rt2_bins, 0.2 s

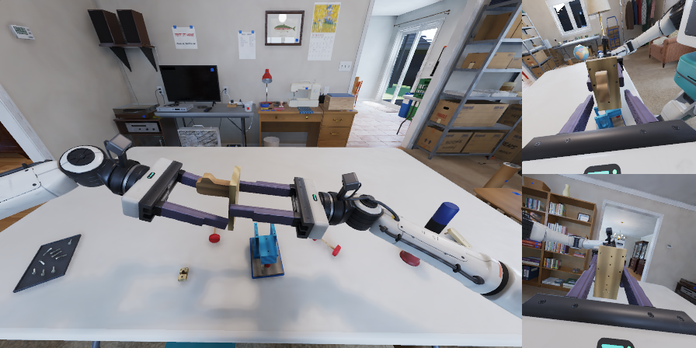R 432 45 257, 3 99 13, 100 -3 7, 60. L 432 75 232, -1 -93 -37, -100 4 -7, 73. Base. Camera 159 0 490, 84 0 -54, 0 -100 0

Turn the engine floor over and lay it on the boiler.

0 128 128 128 128 128 128 157 128 143 135 128 128 128 109 128 128 128
